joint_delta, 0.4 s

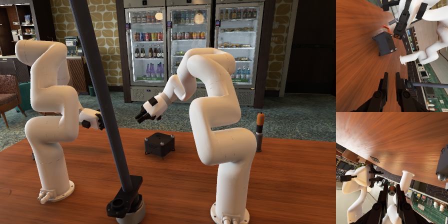R joints 29 38 -1 88 61 78 -150, 482 115 167, -49 70 -51, -61 -70 -37, 16. L joints -11 21 -15 128 57 97 -89, 420 276 141, -12 -96 -25, -41 -18 89, 15. Camera -569 -264 582, 92 20 -33, 21 -98 -2

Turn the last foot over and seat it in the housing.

R561437458539375426536490 L517478471450341462569500
